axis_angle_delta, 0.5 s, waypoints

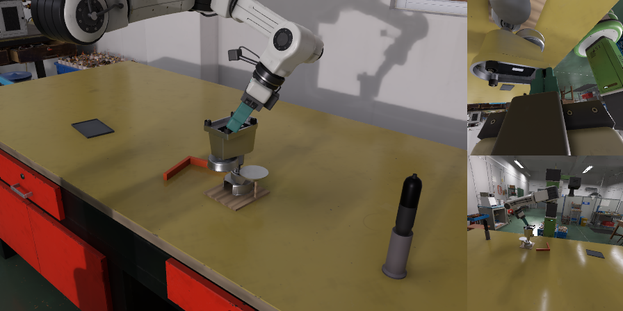R 589 -200 976, -29 43 -85, -83 -56 0, 6. Base. Camera -114 -842 1346, 67 61 -43, 68 -73 2

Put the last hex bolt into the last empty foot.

position: 0.0 0.0 -0.2; rotation: -0.91 -0.40 -0.03 0.1; gripper: 0.0
